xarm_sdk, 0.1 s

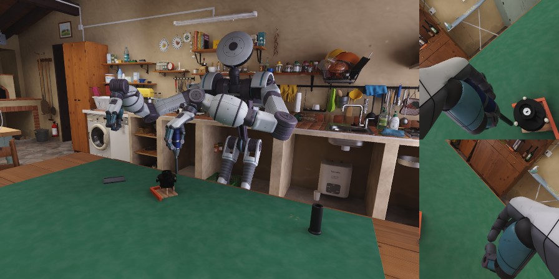R 825 -336 305, 0 0 -100, 91 42 0, 0, tips 24 46 134, 27 71 136, 8 54 93. L 753 -13 255, 2 0 -100, -98 18 -2, 26, tips 21 -34 153, 33 -80 154, 9 -82 154. Base. Camera 1669 665 531, -86 -46 -21, -48 88 2
right.set_servo_cartesian([825.4, -336.3, 305.4, 180.0, 0.3, 115.0])
right.set_gripper_position(0)
right.move_thumb(24.3, 45.8, 133.5)
right.move_index(27.0, 71.4, 135.7)
right.move_middle(8.5, 54.0, 92.6)
left.set_servo_cartesian([753.4, -12.5, 255.4, -178.9, 0.4, -100.3])
left.set_gripper_position(188)
left.move_thumb(20.6, -34.2, 153.0)
left.move_index(33.1, -79.7, 154.4)
left.move_middle(8.7, -82.3, 154.0)
base.move(0.0, 0.0, 0.0)

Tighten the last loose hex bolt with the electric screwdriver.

right.set_servo_cartesian([825.1, -336.3, 305.7, 179.9, 0.3, 115.0])
right.move_thumb(24.2, 45.8, 133.5)
right.move_index(27.0, 71.2, 135.6)
right.move_middle(8.4, 54.0, 92.8)
left.set_servo_cartesian([753.0, -15.6, 251.5, -178.9, 0.4, -100.3])
left.set_gripper_position(79)
left.move_thumb(22.1, -61.2, 144.0)
left.move_index(32.0, -67.5, 150.2)
left.move_middle(8.5, -67.3, 148.3)
base.move(-0.1, 0.0, 0.0)
